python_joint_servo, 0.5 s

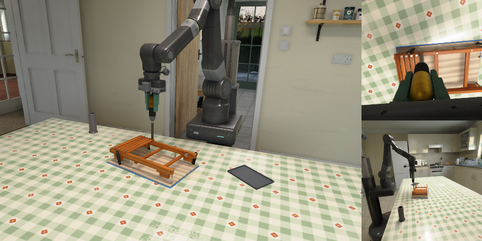R joints 18 24 97 0 58 -5, 433 -193 212, 0 0 -100, 23 97 0, 29. Torso joints 432. Base. Camera 1383 274 504, -90 -32 -31, -34 94 3
arm.servo_j([0.321, 0.425, 1.692, -0.004, 1.020, -0.085])
arm.gripper.move(0.029)
torso.move(0.432)
base.move(0.000, 0.000, 0.000)

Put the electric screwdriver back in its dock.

arm.servo_j([0.351, 0.374, 1.627, -0.004, 1.139, -0.111])
arm.gripper.move(0.019)
